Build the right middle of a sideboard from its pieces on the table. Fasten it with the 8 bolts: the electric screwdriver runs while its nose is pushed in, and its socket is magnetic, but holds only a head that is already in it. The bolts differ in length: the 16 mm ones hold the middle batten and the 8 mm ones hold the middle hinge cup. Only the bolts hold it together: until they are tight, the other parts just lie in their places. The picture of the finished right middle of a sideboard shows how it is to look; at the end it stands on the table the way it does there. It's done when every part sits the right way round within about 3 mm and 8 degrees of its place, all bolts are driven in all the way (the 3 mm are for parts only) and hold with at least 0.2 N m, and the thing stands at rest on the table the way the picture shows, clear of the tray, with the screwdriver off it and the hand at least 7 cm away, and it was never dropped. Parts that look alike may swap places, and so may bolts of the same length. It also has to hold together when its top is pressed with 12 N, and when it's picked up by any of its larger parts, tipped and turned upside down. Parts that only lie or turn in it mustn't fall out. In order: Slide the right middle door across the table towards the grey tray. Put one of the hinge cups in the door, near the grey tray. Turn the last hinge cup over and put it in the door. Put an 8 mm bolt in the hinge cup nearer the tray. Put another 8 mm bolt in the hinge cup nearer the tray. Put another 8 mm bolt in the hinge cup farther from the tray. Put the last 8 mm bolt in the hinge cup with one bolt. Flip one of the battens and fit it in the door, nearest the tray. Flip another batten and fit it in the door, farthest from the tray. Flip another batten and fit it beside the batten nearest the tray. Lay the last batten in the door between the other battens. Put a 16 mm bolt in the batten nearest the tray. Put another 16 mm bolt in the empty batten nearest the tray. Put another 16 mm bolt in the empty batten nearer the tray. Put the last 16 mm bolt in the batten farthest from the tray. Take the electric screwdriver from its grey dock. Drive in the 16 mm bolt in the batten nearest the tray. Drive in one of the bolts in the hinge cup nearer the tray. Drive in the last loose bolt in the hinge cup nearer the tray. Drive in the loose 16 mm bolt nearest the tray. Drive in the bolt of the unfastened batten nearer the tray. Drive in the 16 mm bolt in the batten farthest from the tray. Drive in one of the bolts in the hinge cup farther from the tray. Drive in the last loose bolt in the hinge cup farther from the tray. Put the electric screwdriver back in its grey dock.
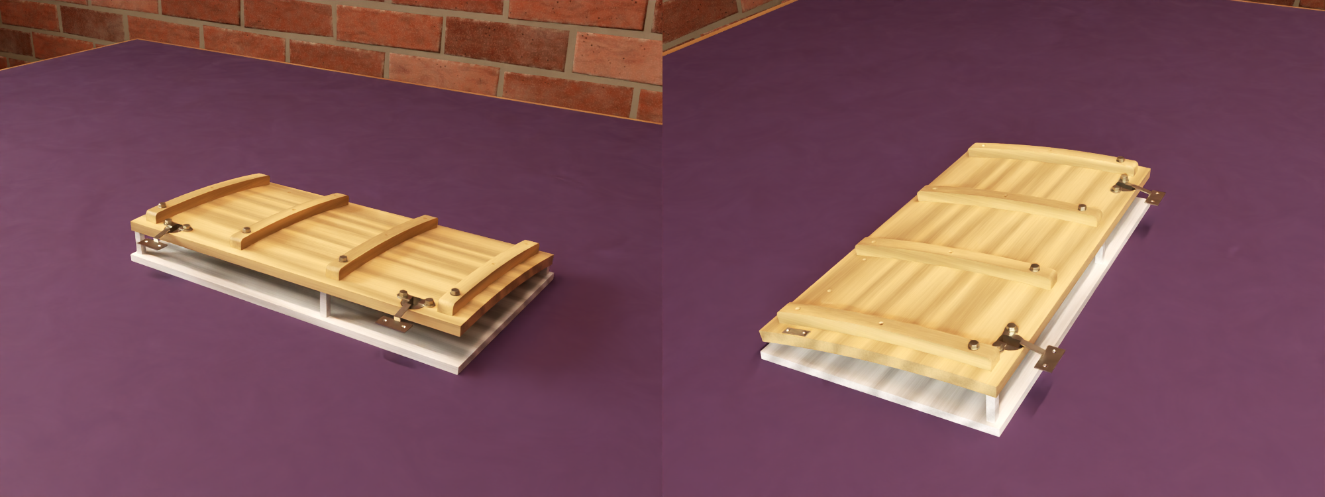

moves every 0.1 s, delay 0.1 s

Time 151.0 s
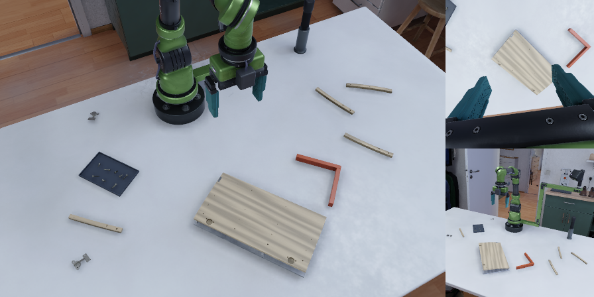C554 R504654391500600500590500544094e468611458

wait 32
R502500498500499500500
R506501495499498500500
R513505489498496499500
R520510483497494498500
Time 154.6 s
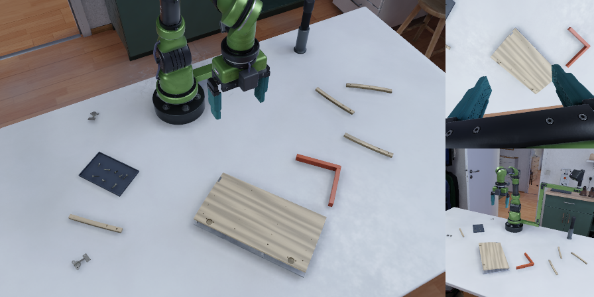C554 R507655388501600498588500547094e469611456

R525517479497492498500
R529524476496491497500
R531529474496491497500
R531532474496491497500
